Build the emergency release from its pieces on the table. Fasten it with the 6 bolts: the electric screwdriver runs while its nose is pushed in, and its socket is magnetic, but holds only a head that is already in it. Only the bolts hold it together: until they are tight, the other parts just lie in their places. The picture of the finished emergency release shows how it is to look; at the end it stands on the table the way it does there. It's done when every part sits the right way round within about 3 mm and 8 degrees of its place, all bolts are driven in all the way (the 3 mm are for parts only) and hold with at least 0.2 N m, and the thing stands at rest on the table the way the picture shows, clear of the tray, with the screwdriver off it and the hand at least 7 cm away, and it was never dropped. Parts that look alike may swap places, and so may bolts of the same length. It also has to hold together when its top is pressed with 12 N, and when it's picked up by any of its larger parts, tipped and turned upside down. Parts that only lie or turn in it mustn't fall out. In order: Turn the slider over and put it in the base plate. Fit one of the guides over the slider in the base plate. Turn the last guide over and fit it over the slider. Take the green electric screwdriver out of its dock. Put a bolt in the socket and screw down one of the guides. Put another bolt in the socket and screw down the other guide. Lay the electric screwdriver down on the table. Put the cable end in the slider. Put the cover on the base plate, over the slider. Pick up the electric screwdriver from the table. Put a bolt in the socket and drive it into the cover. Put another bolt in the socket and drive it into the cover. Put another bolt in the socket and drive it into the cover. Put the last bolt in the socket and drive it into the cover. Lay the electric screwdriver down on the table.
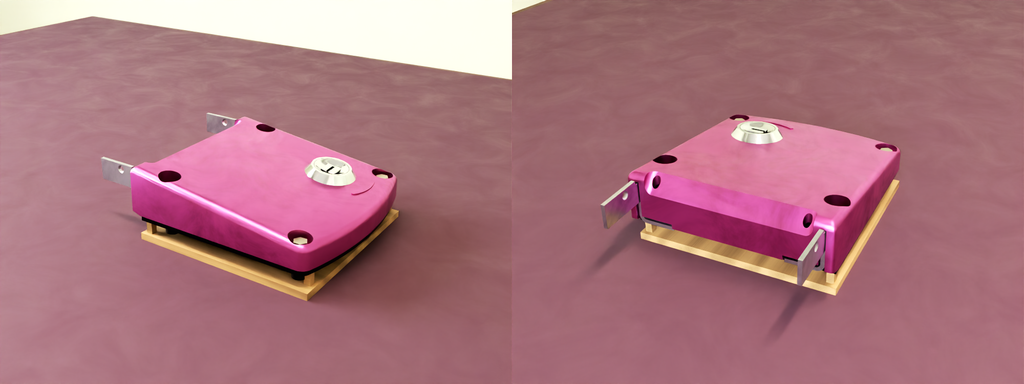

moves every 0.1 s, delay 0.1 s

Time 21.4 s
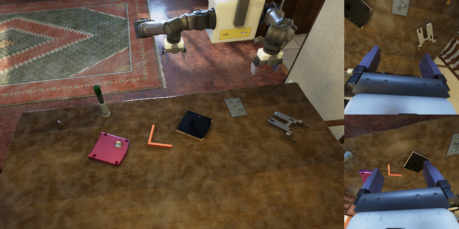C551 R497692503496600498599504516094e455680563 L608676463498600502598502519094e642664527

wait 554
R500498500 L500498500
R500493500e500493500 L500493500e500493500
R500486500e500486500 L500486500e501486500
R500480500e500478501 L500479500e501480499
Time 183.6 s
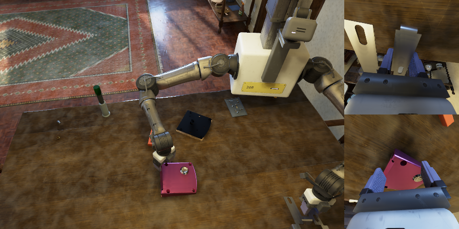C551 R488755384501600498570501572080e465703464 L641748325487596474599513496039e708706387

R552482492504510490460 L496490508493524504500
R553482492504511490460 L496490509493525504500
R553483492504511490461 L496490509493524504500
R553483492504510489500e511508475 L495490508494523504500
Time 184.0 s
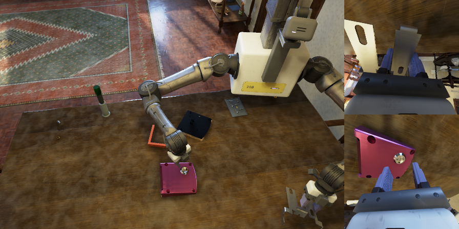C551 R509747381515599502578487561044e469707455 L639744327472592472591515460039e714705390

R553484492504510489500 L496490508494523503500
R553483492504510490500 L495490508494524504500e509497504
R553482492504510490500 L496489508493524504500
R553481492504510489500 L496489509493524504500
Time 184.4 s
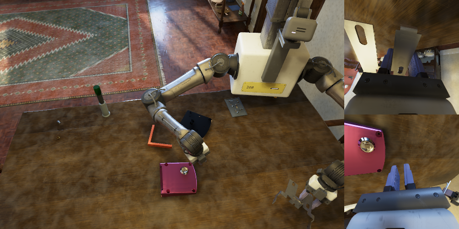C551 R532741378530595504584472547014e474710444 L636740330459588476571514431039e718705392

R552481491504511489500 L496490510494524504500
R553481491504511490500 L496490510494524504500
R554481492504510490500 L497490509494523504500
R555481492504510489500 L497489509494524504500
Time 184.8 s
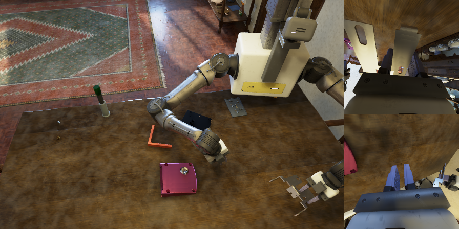C551 R554733374544590503585457532014e482714433 L634736333448584484542509409039e721705394

R554481492503511489500 L498490509494524504500
R553481491503511490500e525503475 L497490510494524504500
R552481491504510490500 L497490511493524503500
R553481490504510489500 L497490509494521503500
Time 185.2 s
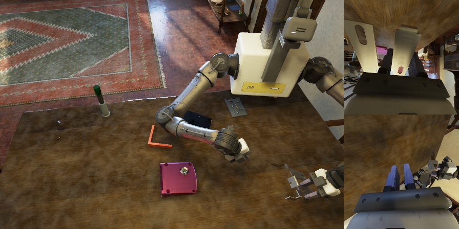C551 R577725371557582500581444517014e493717421 L631732337440580497507501400039e722706394

R555481490504511489500 L498493507496517503500
R554481491504511489500 L499495504498511502500
R551485492503510490500 L499497502499506501500
R543494493502507493500
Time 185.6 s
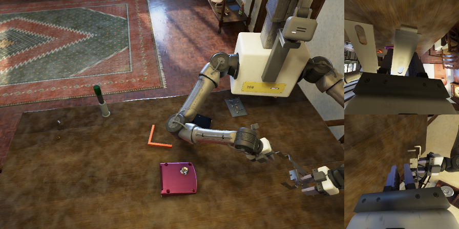C551 R600717367569572495573431501014e506718411 L629729340438578506482494402039e721707394

R535502495501505496500 L500499501501500500500
R525509496
R518512498500501499500 L500499500
R511510499
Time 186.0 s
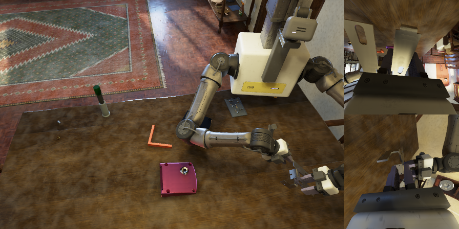C551 R615717365573568491567426494014e517721406 L629729340438578507481494402039e720707394

R505505500
hold
R500500500
hold
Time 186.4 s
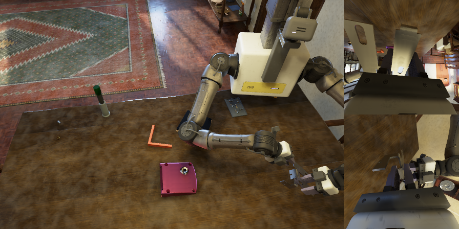C551 R618720365574567491567426494014e519723406 L629729340438578507481494402039e720707394

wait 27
R501500500
R502502500
R505505500500499500500
R511509501500498500500
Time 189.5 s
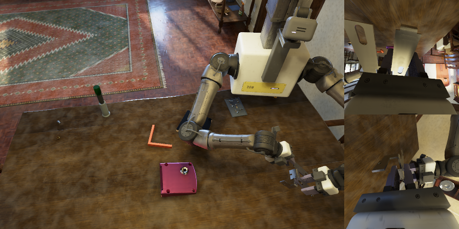C551 R619720365573567491567426494014e519723405 L629729340438578507481494402039e720707394

R514511501
R513510501500499500500 L501499500
R509507500
R505504499
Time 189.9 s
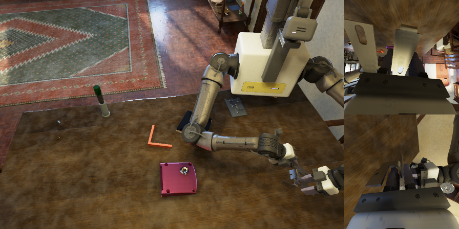C551 R624724365574567493567426496014e523725405 L629729340438578507481494402039e720707394

R502502499
hold
R500500500500500501486
hold
R500500500500500500500
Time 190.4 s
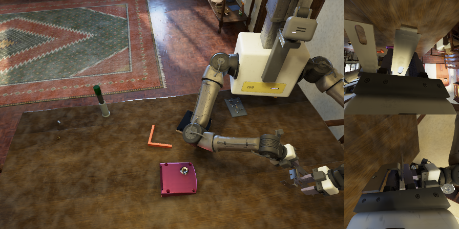C551 R625725365573568493568426496014e524725405 L629729340438578507481494402039e720707394

hold
hold
hold
hold
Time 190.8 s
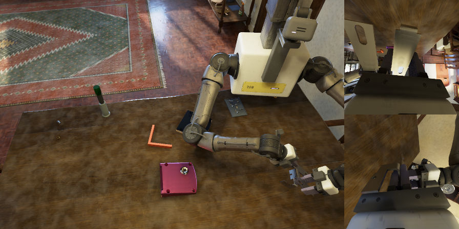C551 R625725365573568493567426496003e524725405 L629729340438578507481494402039e720707394

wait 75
L500500500501500500514
L500500500501500500513
hold
hold
hold
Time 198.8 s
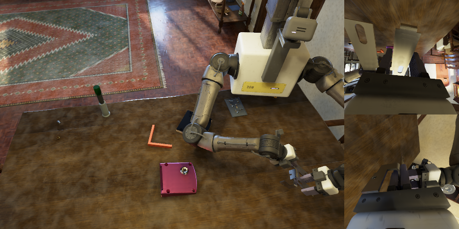C551 R625726365573568493568427495003e524725405 L629729340438578508481494402051e720707394

hold
hold
R499497499 L501499499
R497495499 L502498499
R493492499 L505493499
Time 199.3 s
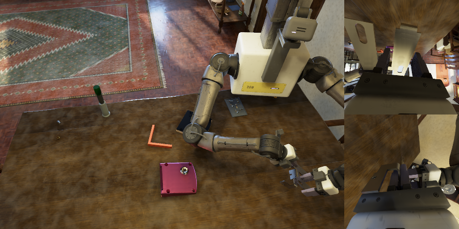C551 R625725365573568493568427495003e524725405 L629729340438578508481495402052e720707394

R487489499499500500500 L509489500e507491502
R479485494496500501500 L514483499
R471484488493501503500 L517480498
R462486479489502505500 L515482498
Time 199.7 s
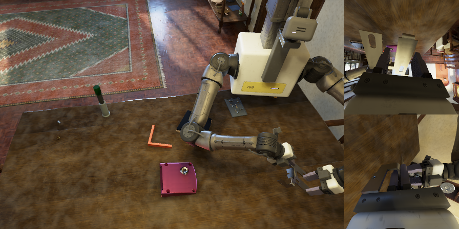C551 R619721364573568492568427496003e520723405 L633724340438578508481495402052e723704395

R457488474486502506500 L510487499
R455488470485502507500 L505492499
R454488470485502508500 L503496499
R453490472485502510500e475482509
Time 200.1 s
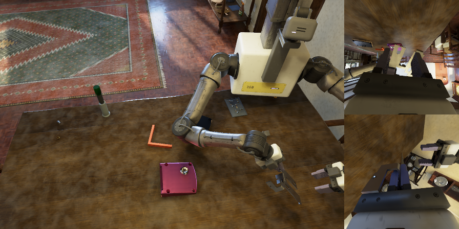C551 R602716354566572478574434507003e510716407 L638719339438578508481495402052e725702396

R451492477485501511500
R448494483486499513500
R446496488488499515500
R446497490488499515500
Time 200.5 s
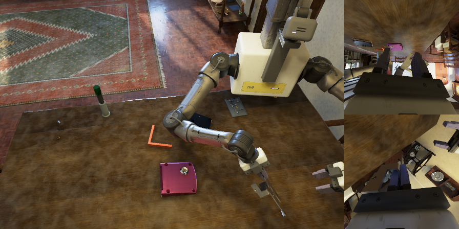C551 R581712344554575462584449518003e500710412 L638718339438578508481495402052e725701396

R447498490488498515500
R445499492489497516500
R444500496491497517500
R443501501492496518500e475486524
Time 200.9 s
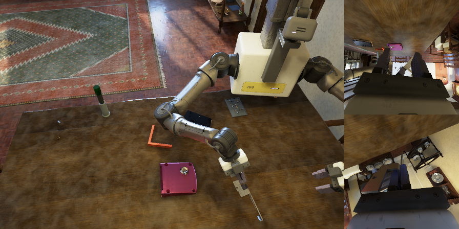C551 R555711340535579450593476528003e487704422 L638718339438578508481495402052e725701396

R444501505494495519500
R444502507494494519500
R446503507494494519500
R446504507495494519500
